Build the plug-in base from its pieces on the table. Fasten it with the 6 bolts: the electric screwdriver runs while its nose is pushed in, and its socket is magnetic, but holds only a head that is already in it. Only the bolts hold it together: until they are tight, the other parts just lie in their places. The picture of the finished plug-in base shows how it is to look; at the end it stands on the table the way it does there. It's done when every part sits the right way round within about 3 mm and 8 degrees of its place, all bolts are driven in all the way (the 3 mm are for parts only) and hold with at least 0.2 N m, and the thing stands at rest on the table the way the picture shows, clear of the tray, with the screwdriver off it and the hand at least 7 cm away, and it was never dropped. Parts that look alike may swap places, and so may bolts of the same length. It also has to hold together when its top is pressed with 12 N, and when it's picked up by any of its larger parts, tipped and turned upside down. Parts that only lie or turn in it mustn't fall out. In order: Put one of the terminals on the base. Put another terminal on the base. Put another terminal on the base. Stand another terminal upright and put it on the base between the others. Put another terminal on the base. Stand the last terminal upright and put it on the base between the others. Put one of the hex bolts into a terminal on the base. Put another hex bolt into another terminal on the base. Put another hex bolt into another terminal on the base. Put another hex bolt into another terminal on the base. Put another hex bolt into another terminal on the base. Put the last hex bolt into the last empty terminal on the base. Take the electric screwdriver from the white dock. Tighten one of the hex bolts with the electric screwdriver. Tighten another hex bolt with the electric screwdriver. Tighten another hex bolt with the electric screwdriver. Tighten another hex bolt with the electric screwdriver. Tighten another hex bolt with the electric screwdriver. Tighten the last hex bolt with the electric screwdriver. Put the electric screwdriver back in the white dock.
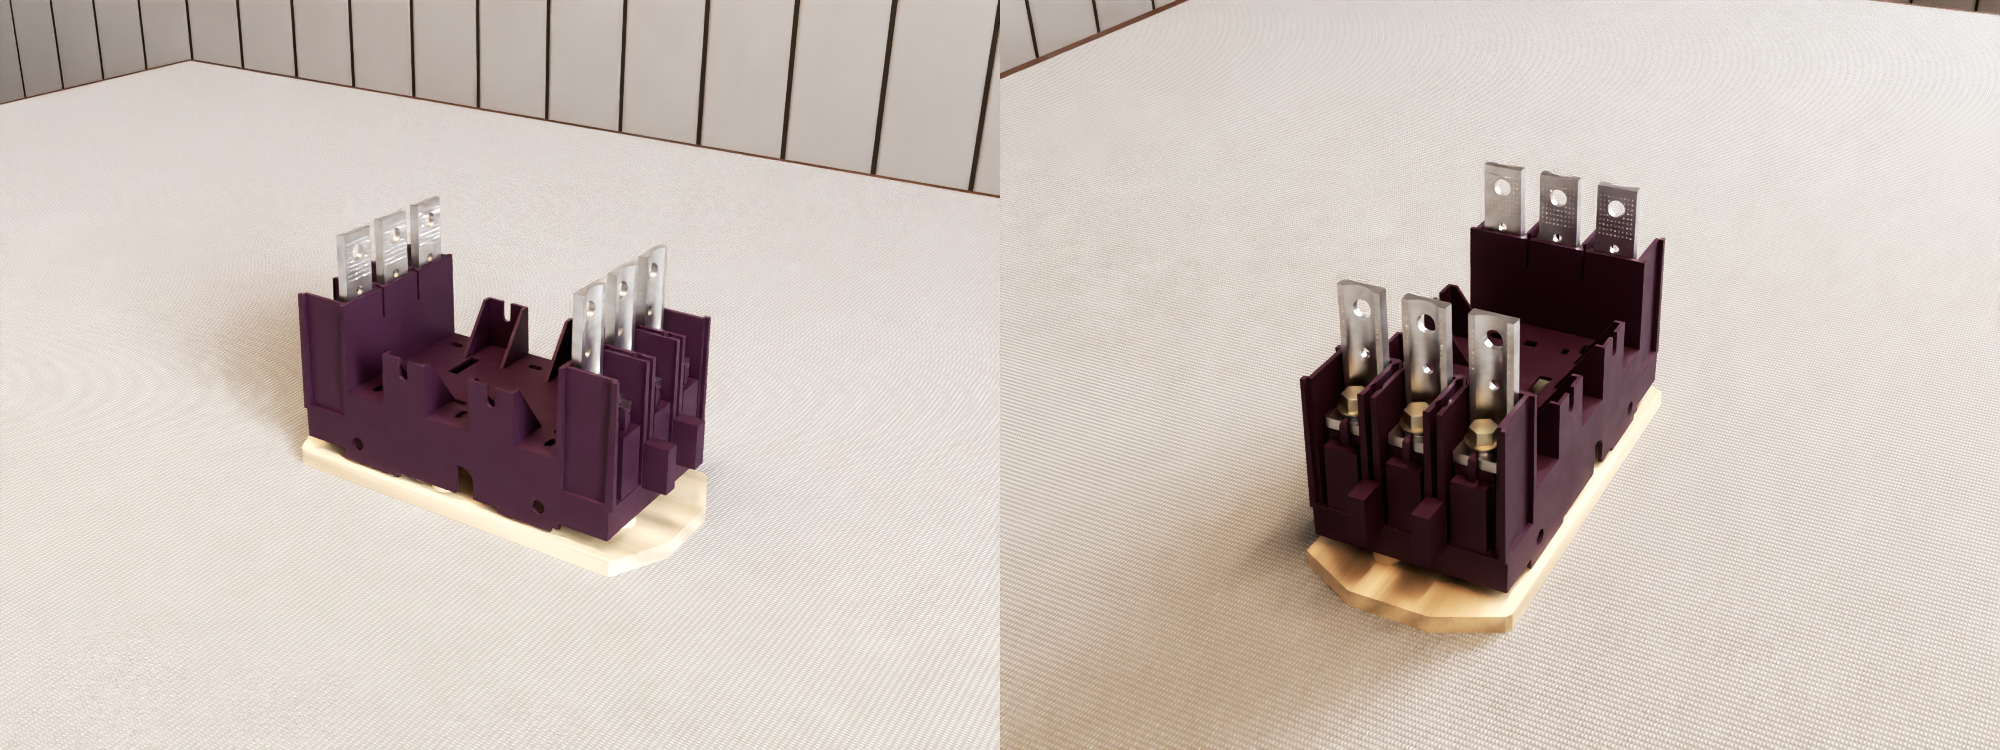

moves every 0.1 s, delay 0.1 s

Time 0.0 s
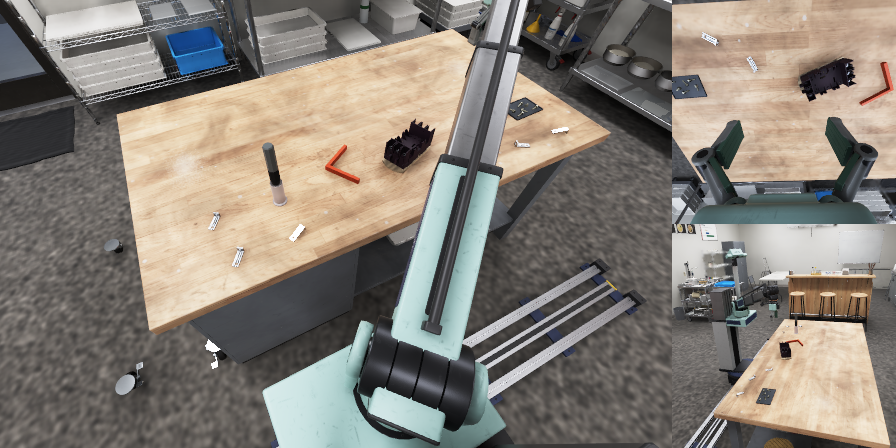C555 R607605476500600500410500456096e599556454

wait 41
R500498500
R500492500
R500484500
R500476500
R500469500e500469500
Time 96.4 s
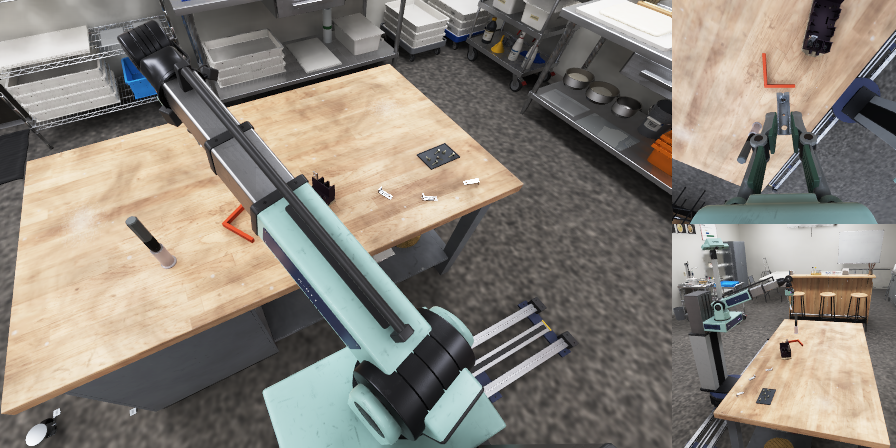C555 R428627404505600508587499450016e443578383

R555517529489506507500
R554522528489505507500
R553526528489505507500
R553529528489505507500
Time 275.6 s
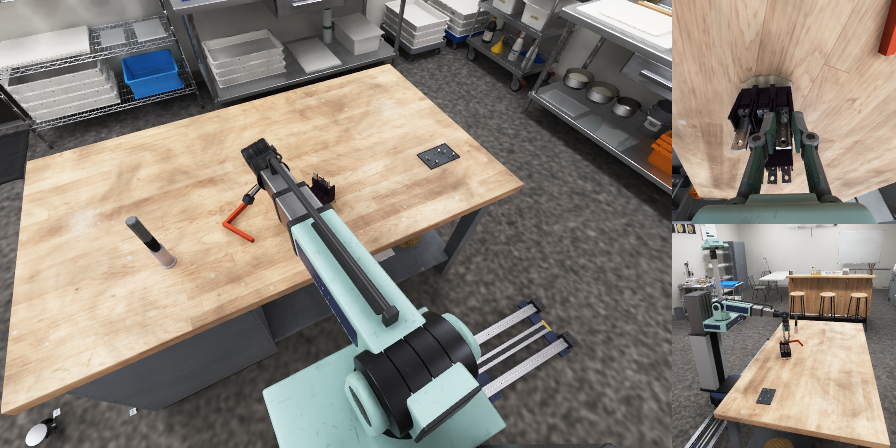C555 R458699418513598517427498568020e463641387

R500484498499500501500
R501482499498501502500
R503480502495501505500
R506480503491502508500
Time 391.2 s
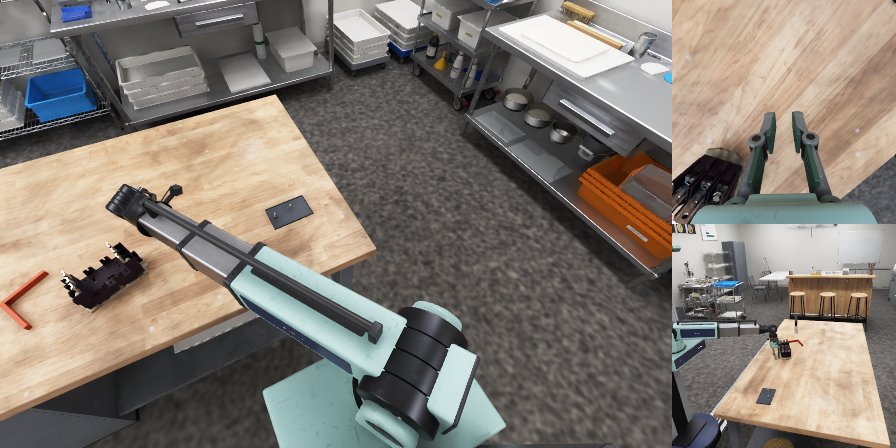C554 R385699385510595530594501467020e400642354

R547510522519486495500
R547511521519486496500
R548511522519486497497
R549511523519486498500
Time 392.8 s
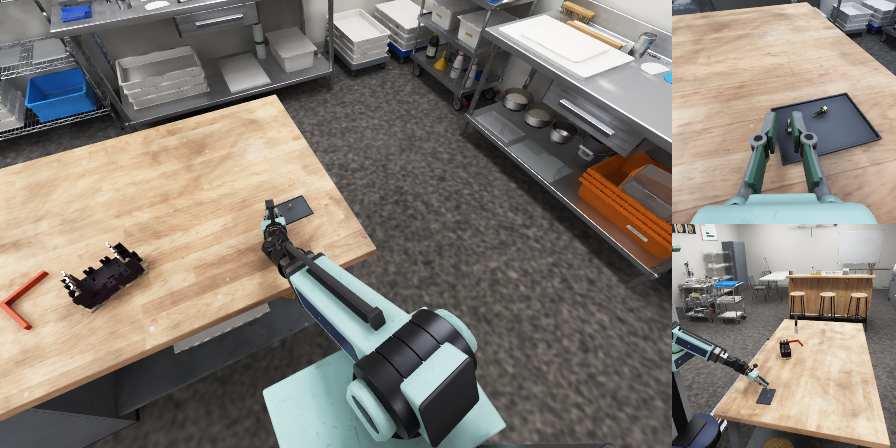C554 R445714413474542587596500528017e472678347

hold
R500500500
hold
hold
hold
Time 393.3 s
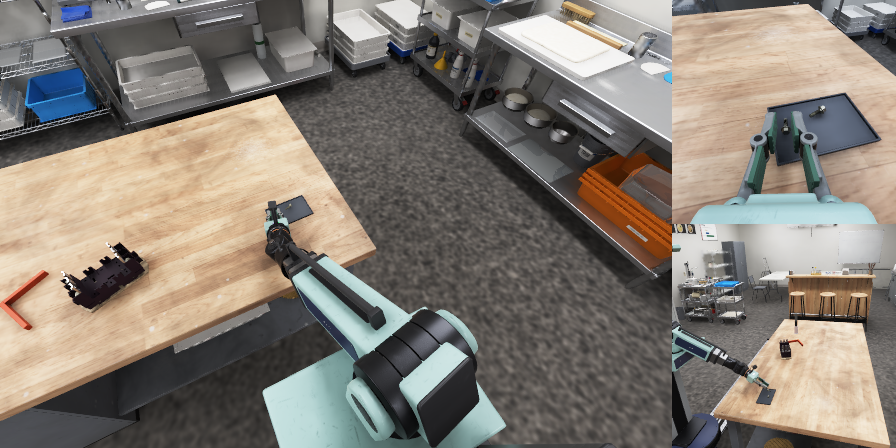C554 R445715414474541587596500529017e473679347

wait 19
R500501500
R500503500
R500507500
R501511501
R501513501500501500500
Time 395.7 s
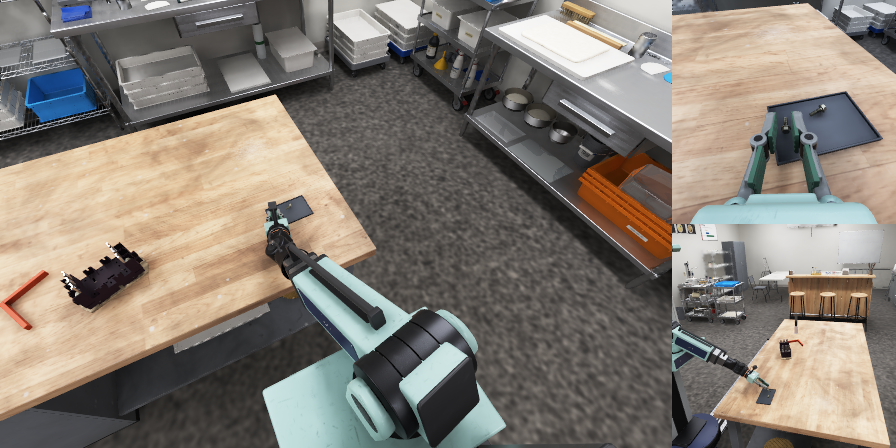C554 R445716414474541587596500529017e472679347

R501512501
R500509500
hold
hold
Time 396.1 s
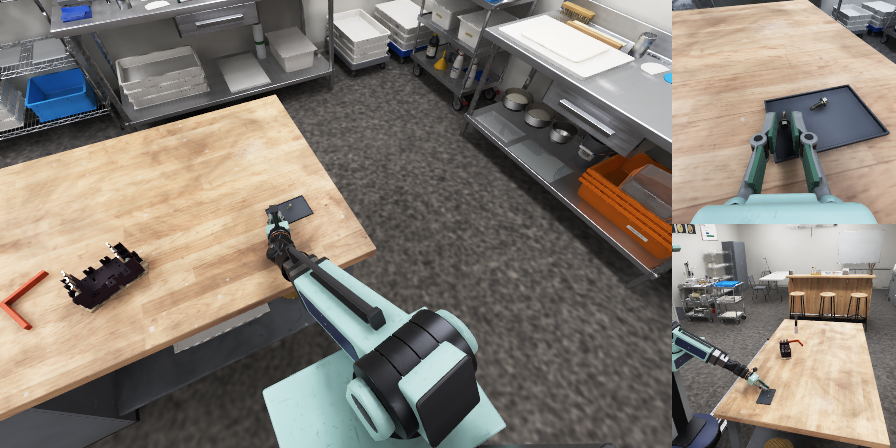C554 R446720414475541588596500528017e472683347

hold
R500501500500500500495
hold
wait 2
R500500501
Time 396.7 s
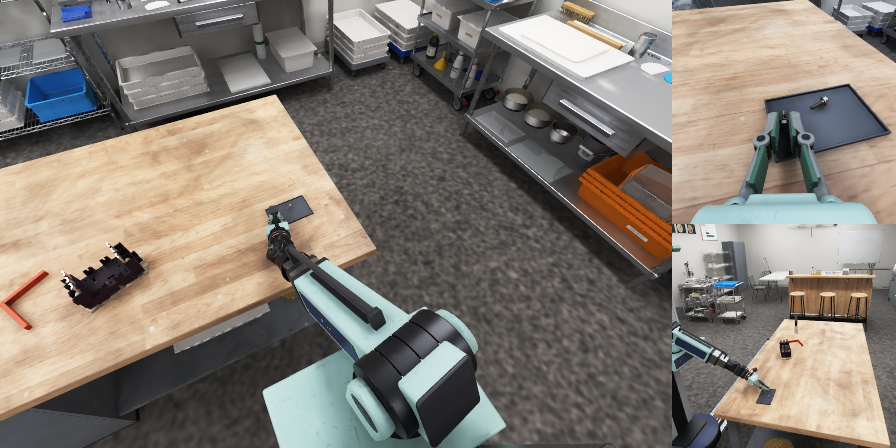C554 R446720414475541588596500528012e472684347

R499500502
R499500503
R499500503
hold
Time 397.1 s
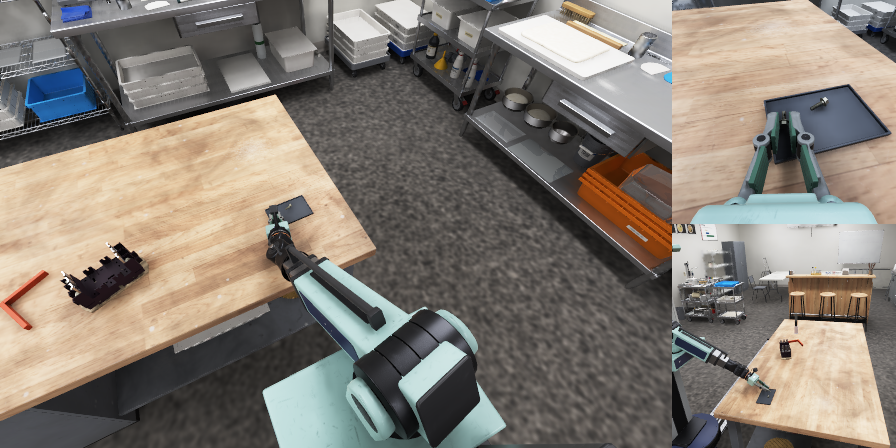C554 R445720414475541588596500528012e472684348

hold
R500500500500500500488
hold
hold
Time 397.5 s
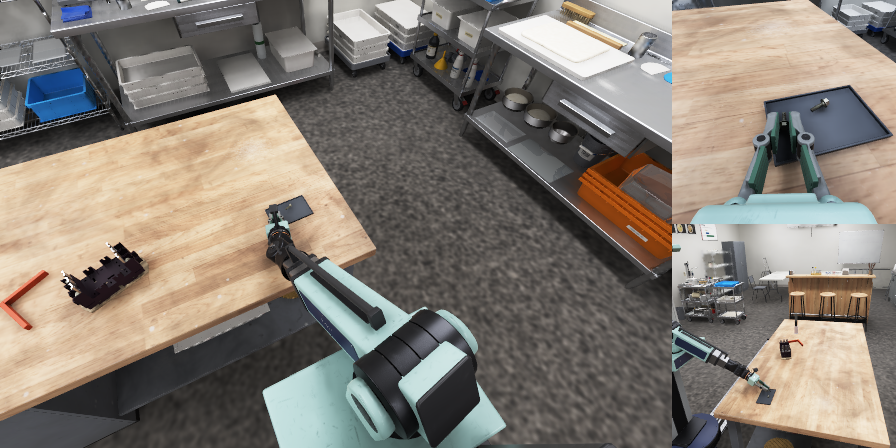C554 R445720415475541588596500528012e472684348

hold
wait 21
R500499500
R500497500
R499494500
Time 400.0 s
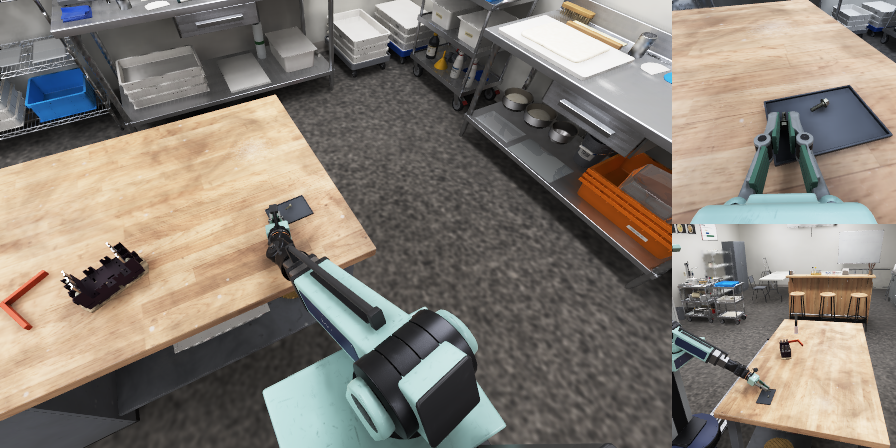C554 R445720415475541588596500528010e472683348

R495491499499501499500
R489488496496503499500
R480486492493506498500
R472485488490508498500
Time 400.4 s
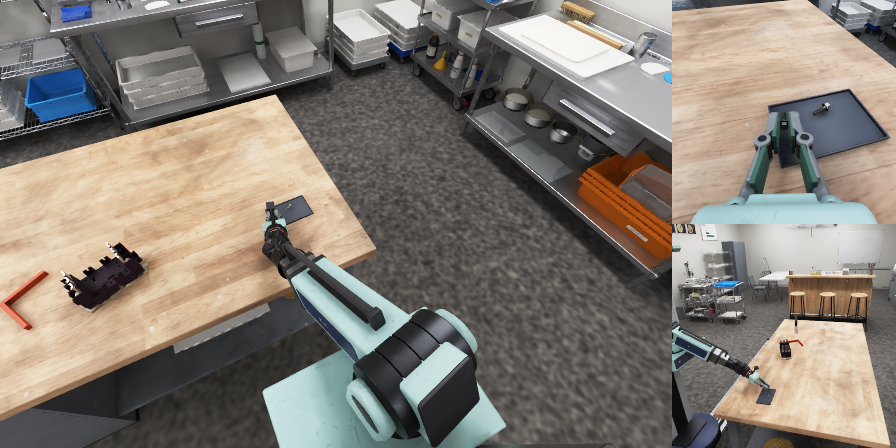C554 R442716414478544587597500525010e468679347

R463486484487510497500
R457487481484512497500
R452488479482513498500
R450488478481513499500
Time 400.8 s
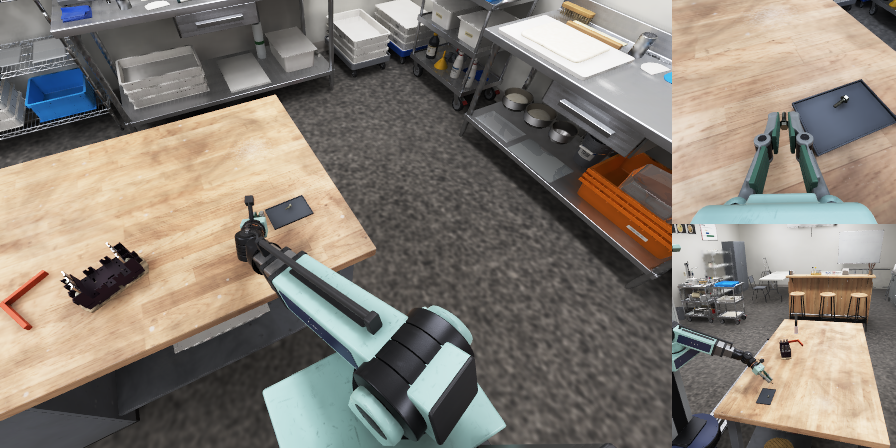C554 R431712409489557582599499513010e455671346

R449487478481513499500
R449486478481514500500
R449486479481514501500
R450487479481514502500
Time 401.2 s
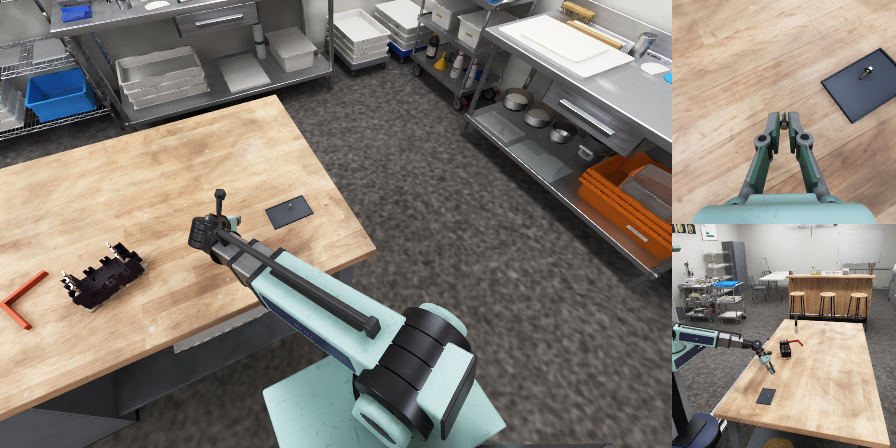C554 R413707401502574568600500497010e433660348

R451487480481514502500
R451487480481514503500
R451487480481515504500
R451487481482515505500
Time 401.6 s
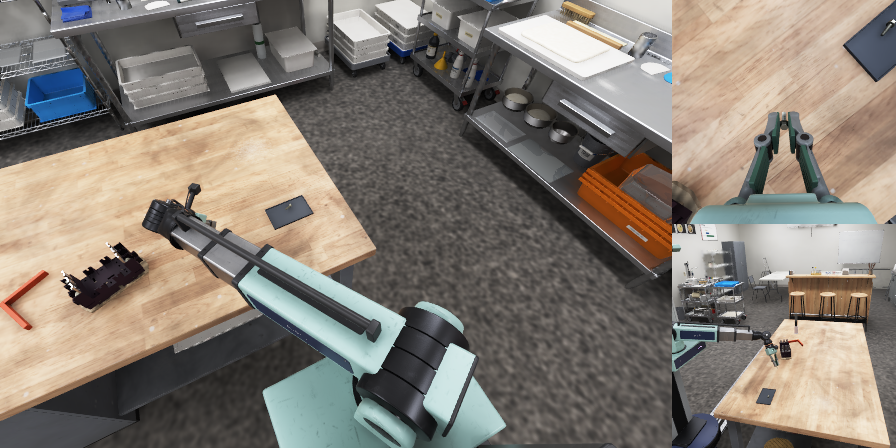C554 R394702393510588546598500478010e408648353

R451487481482515505500
R451487481482514506500
R452487482482514507500
R453488482483514508500
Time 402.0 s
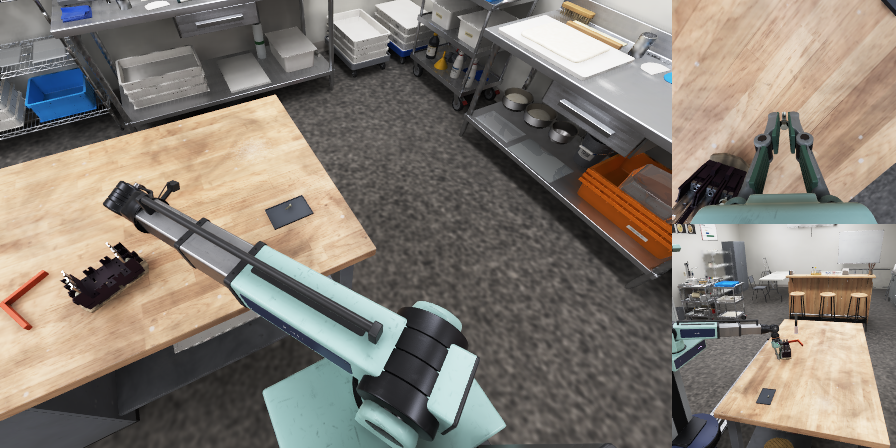C554 R377697386510597524593500462010e392640359

R453488482483514508500
R453488481483514509500
R452487480484514510500
R453487480485514510500
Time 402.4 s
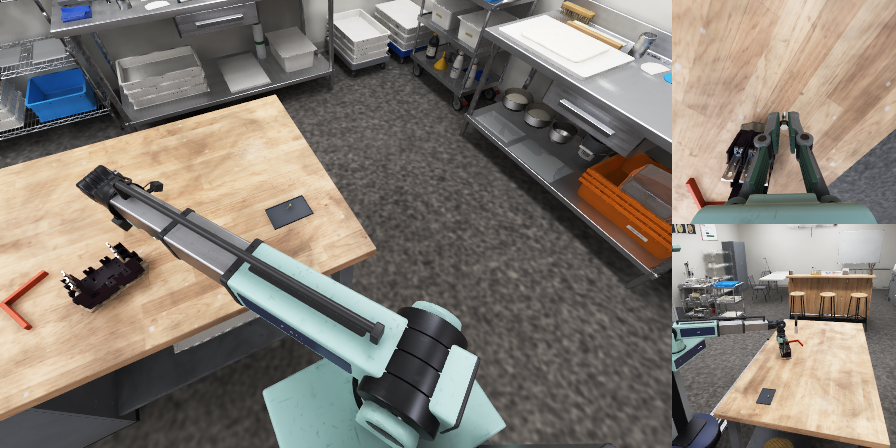C554 R363694381504600506586500449010e383636363

R456490481486514510500
R461494483487512510500
R468501487489510509500
R477506491492507507500
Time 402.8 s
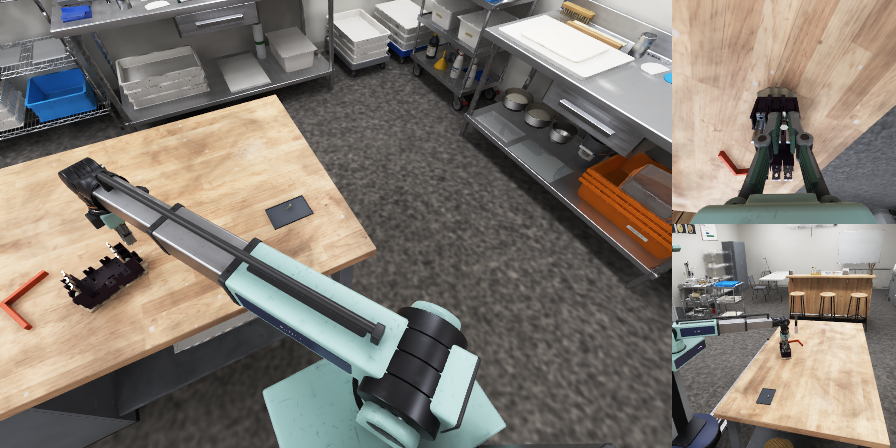C554 R348691374492599490577500436010e374633366

R486512495
R493514498498502502500
R498512499
R500508499
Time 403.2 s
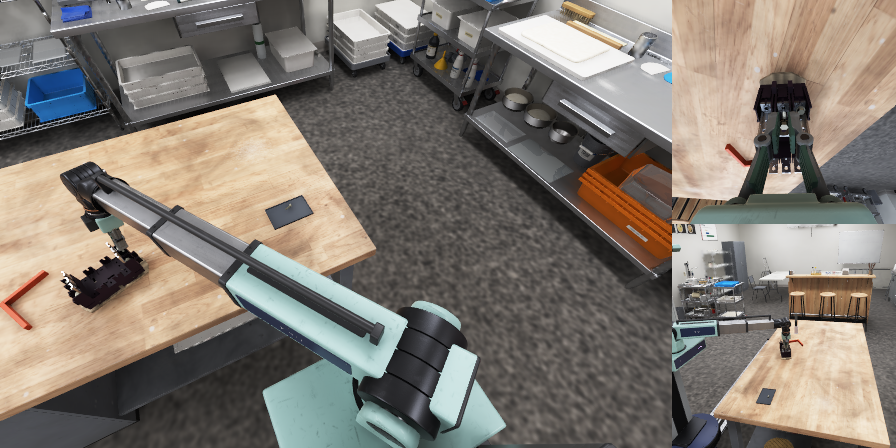C554 R343694372486598485573500432010e372636368

R500504500
hold
hold
hold
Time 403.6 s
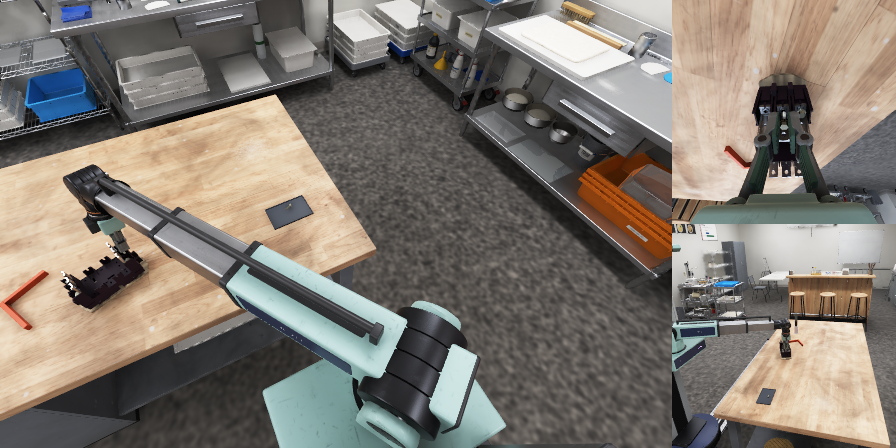C554 R343696372486598485573500432010e372638368

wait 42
R499501499
R498503499
R497505498
R497506498500499500500
R498506498
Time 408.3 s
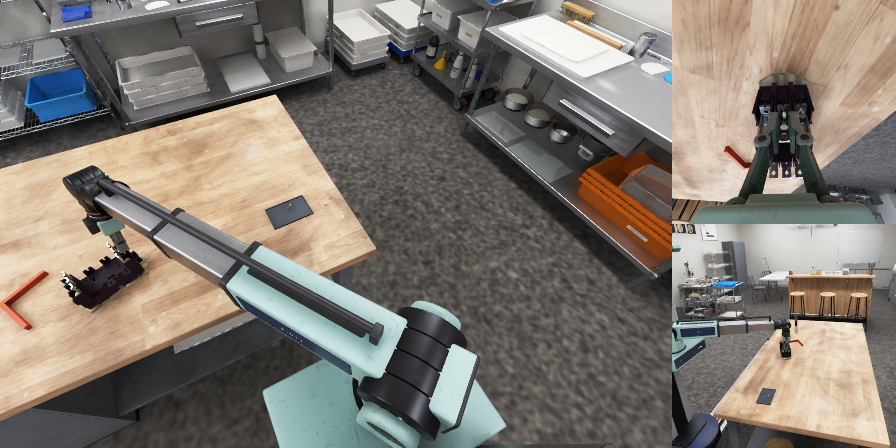C554 R342697372486598485573500432010e371639367

R498505498
R499504499
R500503500
R500502500
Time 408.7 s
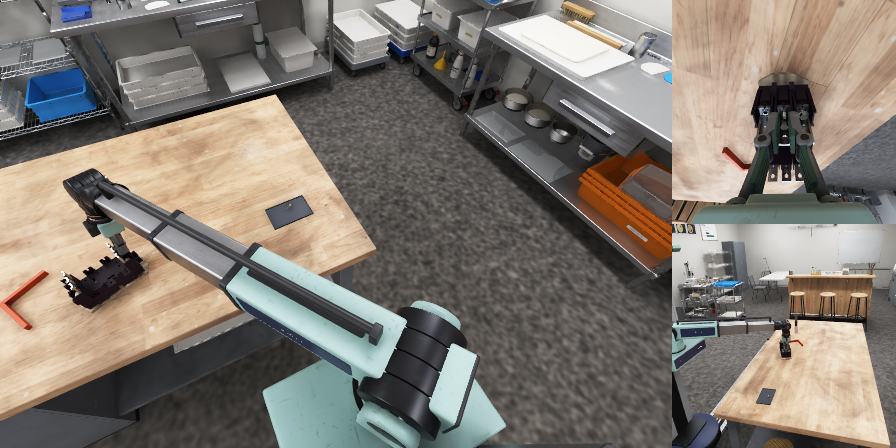C554 R341699371486598485574500433010e370641367

R499502499
hold
R500500499
R501500500
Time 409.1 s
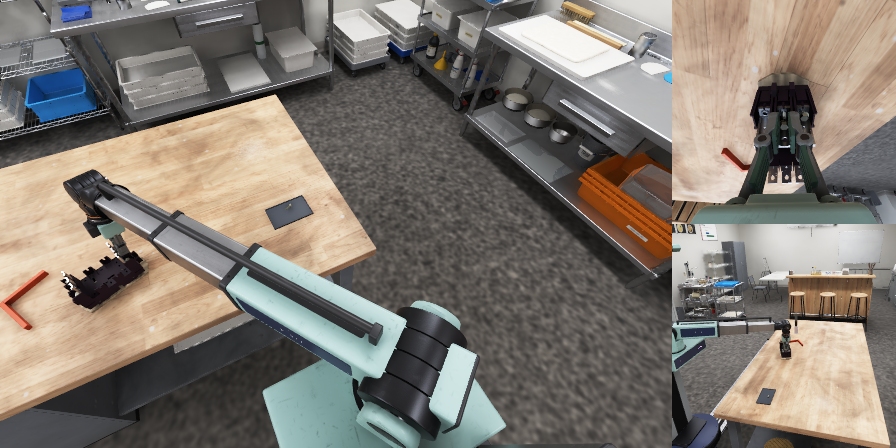C554 R341699371486598485574500433010e370641367

R502500500
R502500501
R501500501
R500500502
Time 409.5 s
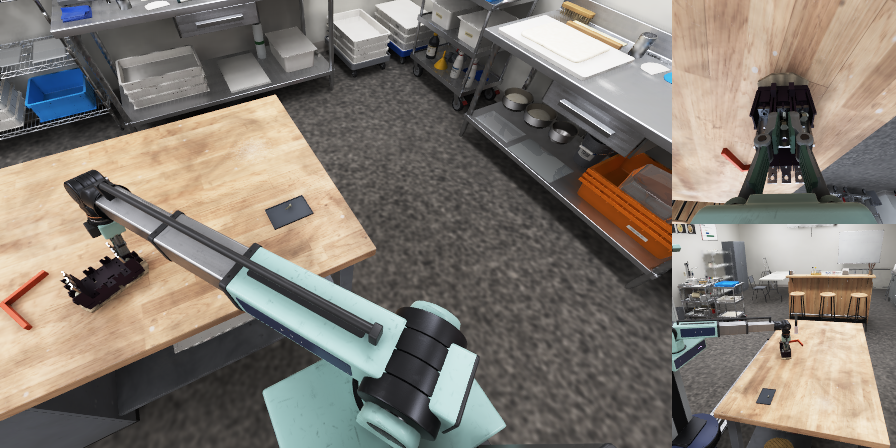C554 R342699371486598485574500433010e371641367

hold
R499500501
hold
R498500500
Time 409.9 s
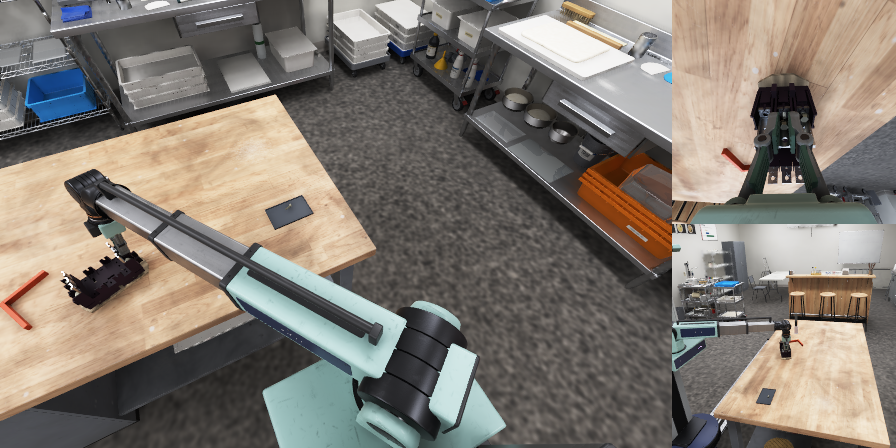C554 R342699371486598485574500433010e370641367

hold
R499500499
hold
R500500499
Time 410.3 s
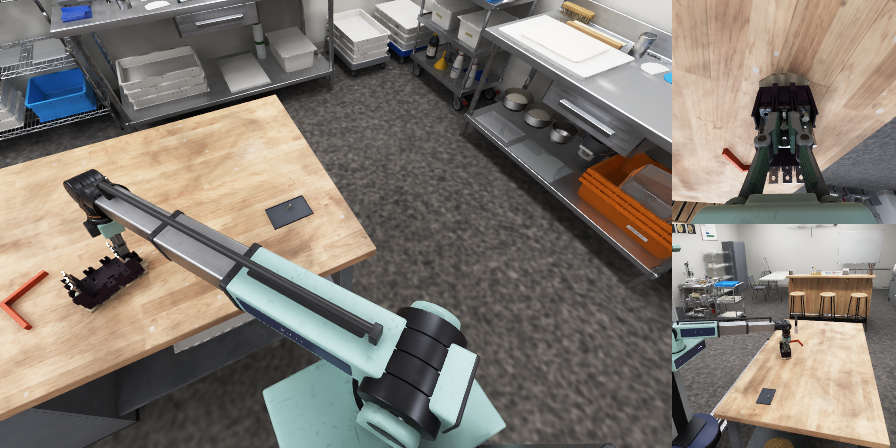C554 R341699371486598485574500433010e370641367

hold
R501501500
hold
R501502500
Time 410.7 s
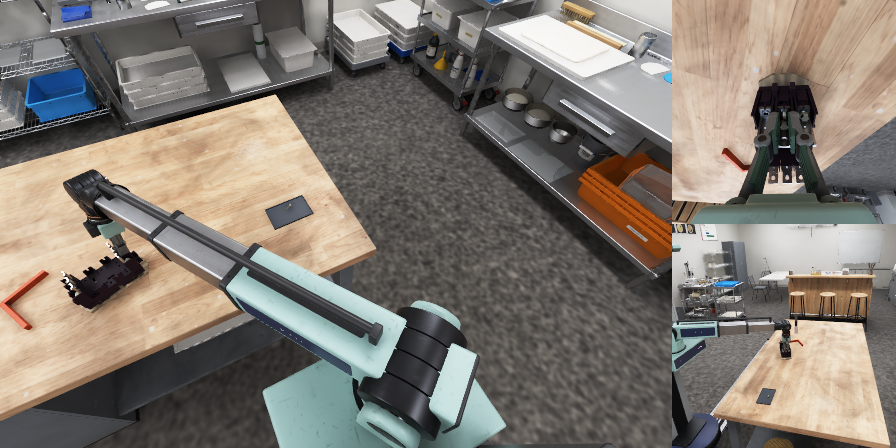C554 R341699371486598485574500433010e370641367

hold
hold
hold
hold
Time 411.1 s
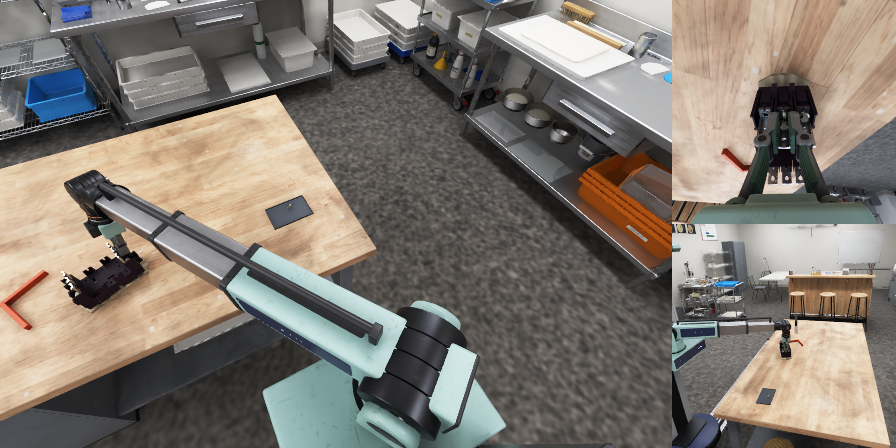C554 R341700371486598485574500433010e370641367

hold
hold
hold
hold
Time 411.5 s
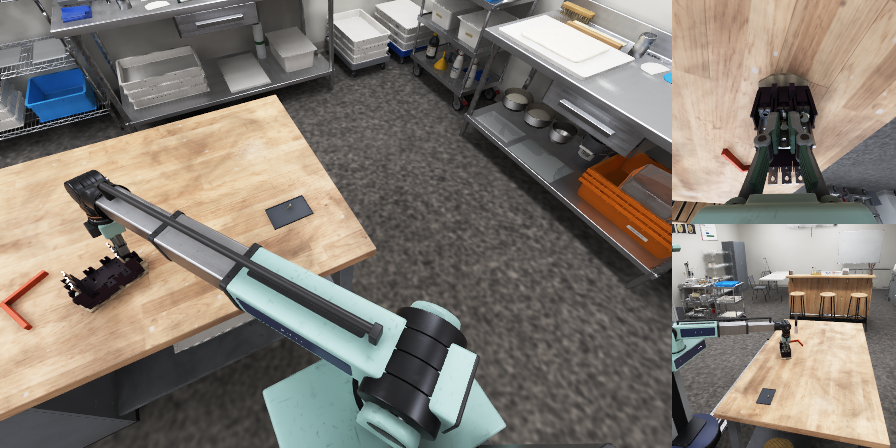C554 R341700371486598485574500433010e370641367

hold
hold
hold
hold
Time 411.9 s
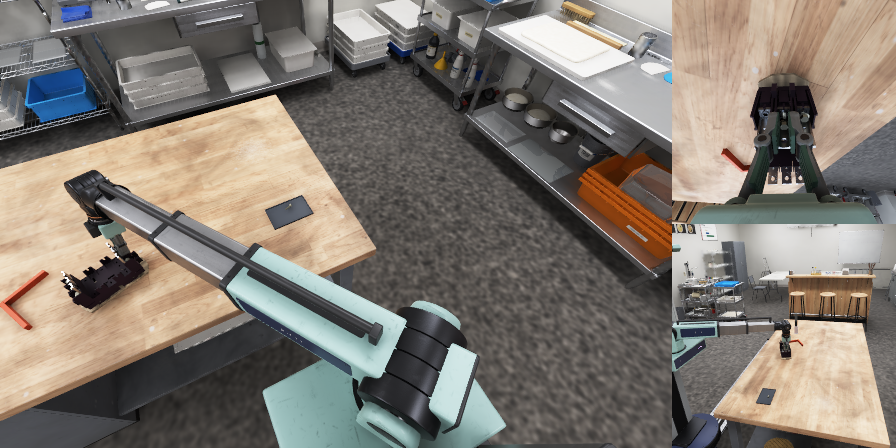C554 R341700371486598485574500433010e370641367

hold
hold
hold
hold
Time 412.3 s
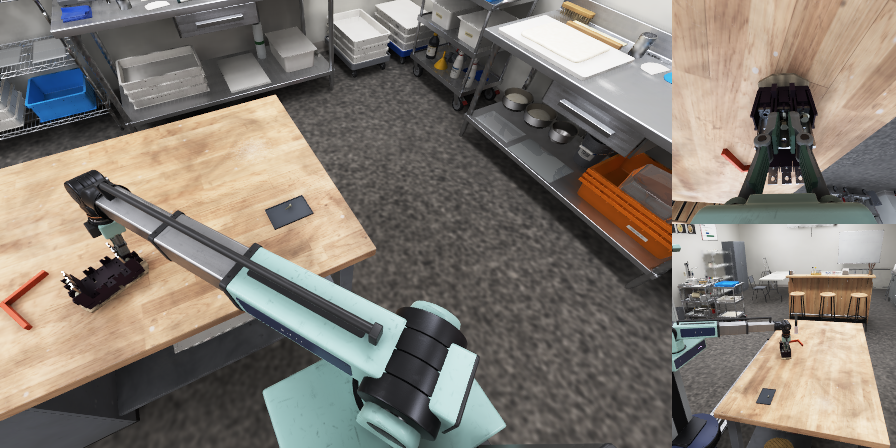C554 R341700371486598485574500433010e370641367

hold
hold
hold
hold
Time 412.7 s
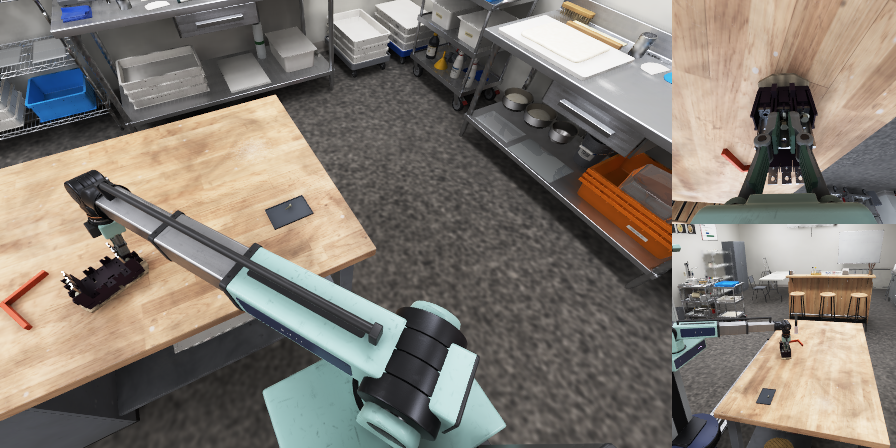C554 R341700371486598485574500433010e370641367

hold
hold
hold
hold
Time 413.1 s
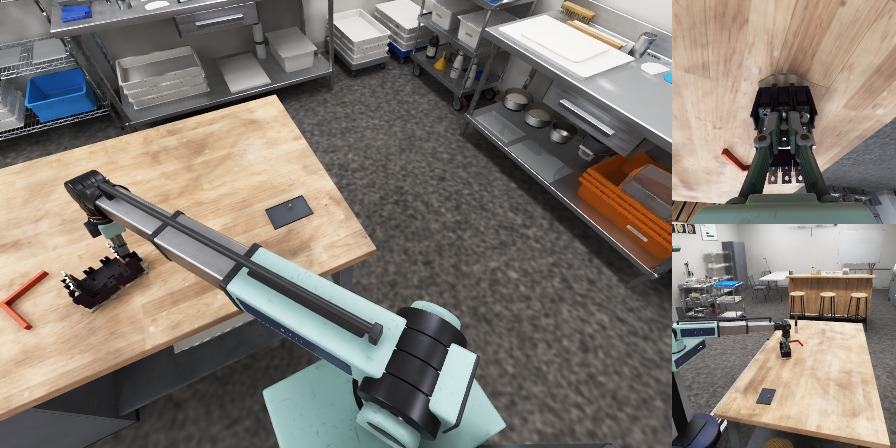C554 R341700371486598485574500433010e370641367

hold
hold
hold
hold
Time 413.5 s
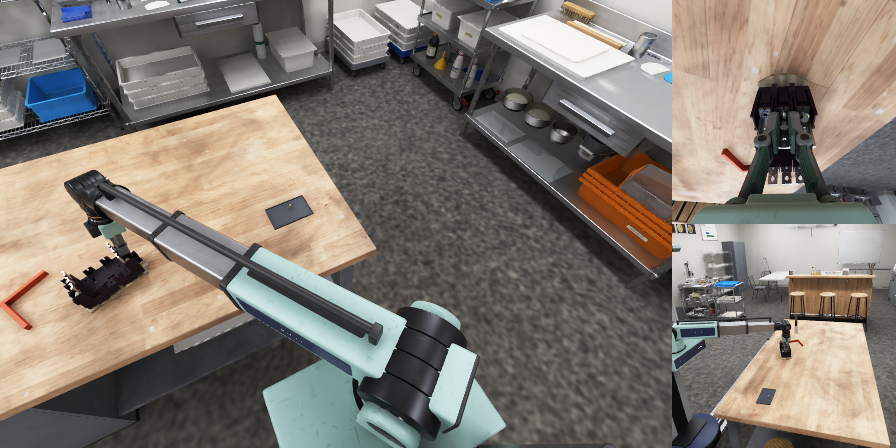C554 R341700371486598485574500433010e370641367

hold
hold
hold
hold
hold
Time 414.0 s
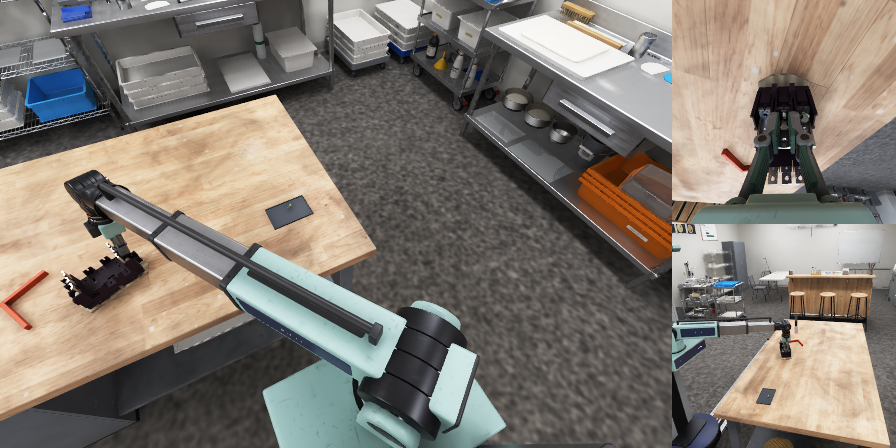C554 R341700371486598485574500433010e370641367

hold
hold
hold
hold
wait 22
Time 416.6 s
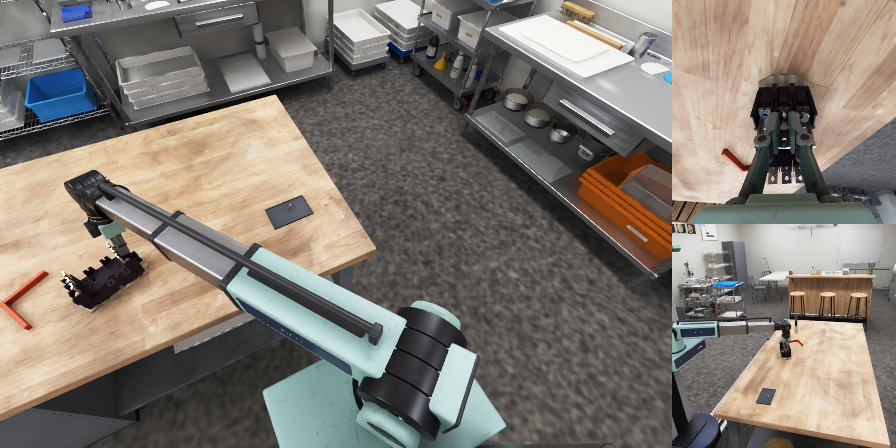C554 R341700371486598485574500433010e370641367

hold
hold
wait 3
R500501500500500500515
R500501500500500500510
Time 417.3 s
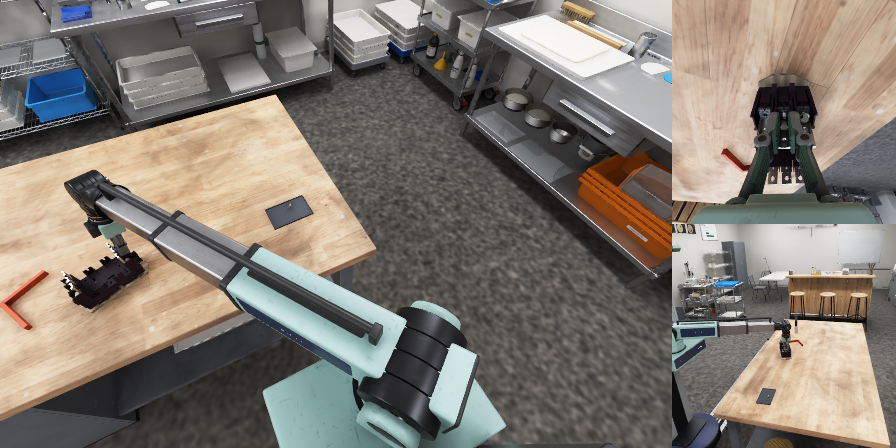C554 R341700371486598485574500433010e370641367

hold
hold
hold
R500500500
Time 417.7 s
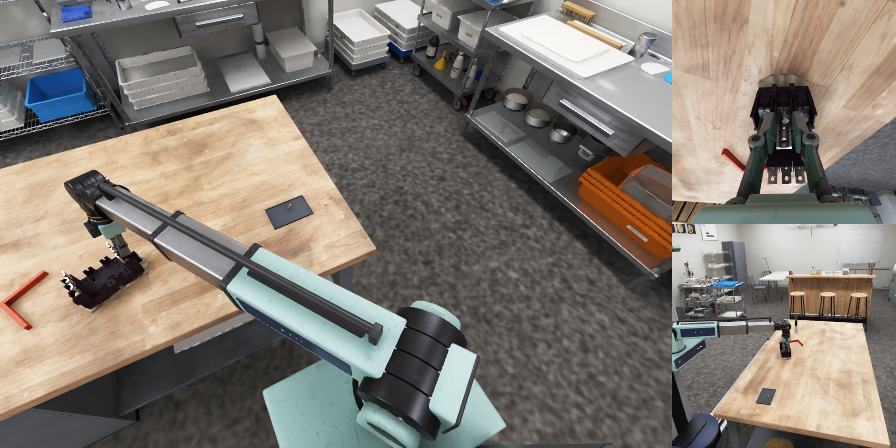C554 R341700371486598485574500433021e370641367

R500498500
R501494501
R501488501
R504484503
R507483505
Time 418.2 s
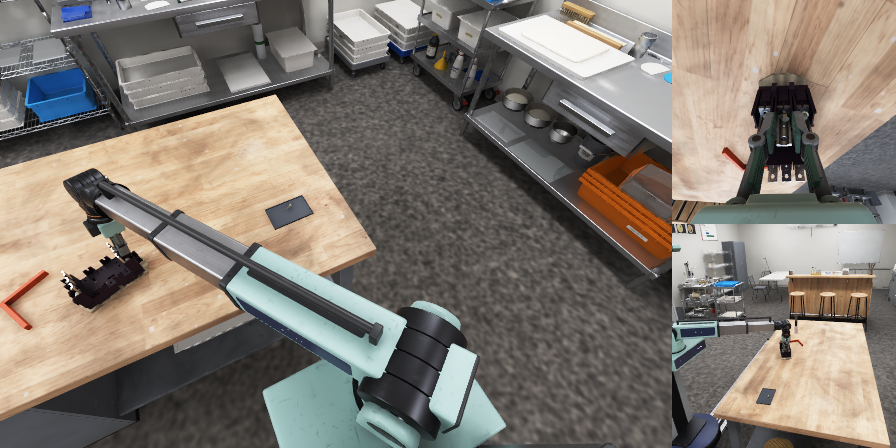C554 R342698371486598485574500433020e371640367

R516487509501501499500
R526493514502501498500
R539500519503501498500
R550506525503501497500
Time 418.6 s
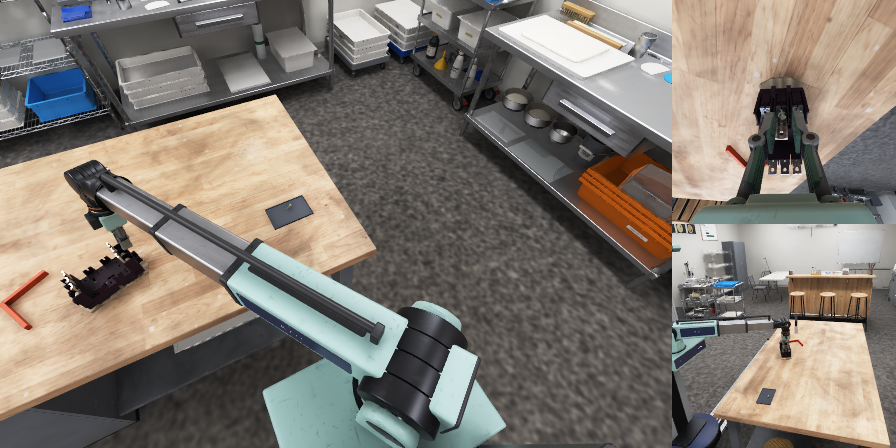C554 R346693374487598486573500432020e375636369

R557510529503501497500
R560512530504501496500
R560512531504501496500
R561512531504502496500
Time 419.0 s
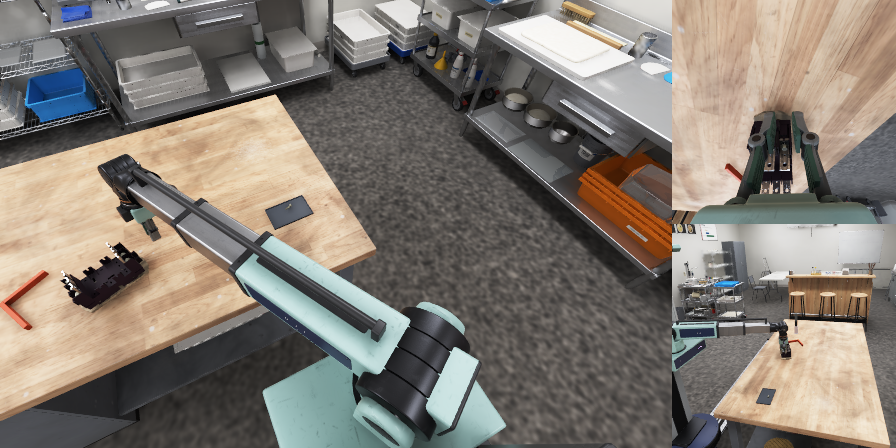C554 R365696383490599490573500431020e390638374

R561512532504502496500
R561512532504502496500
R560511532504501496500
R560511531504501496500
